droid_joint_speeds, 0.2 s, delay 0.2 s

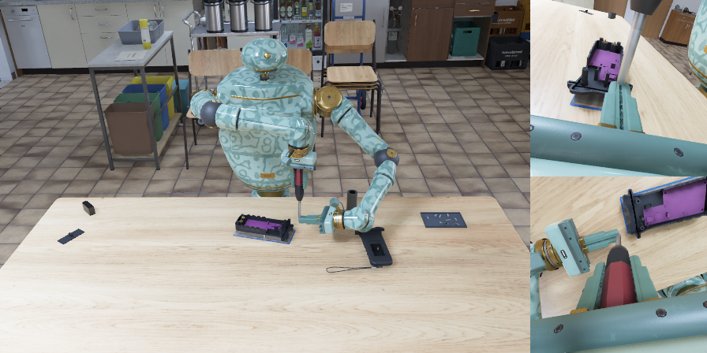R joints 116 -11 -100 75 -100 98 -111, 434 128 214, -3 0 -100, -27 -96 0, 30. L joints 50 47 -65 81 -59 85 -132, 434 138 68, -25 -95 -16, -97 26 0, 1. Torso joints 263. Base. Camera 1936 128 1078, -87 -7 -48, -6 100 -4

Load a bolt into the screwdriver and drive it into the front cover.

[0.00, 0.00, 0.00, 0.00, 0.00, 0.00, 0.00, 1.00, -0.01, 0.00, 0.00, 0.00, 0.01, 0.00, -0.01, 0.86, 0.000, 0.000, 0.000, 0.00]
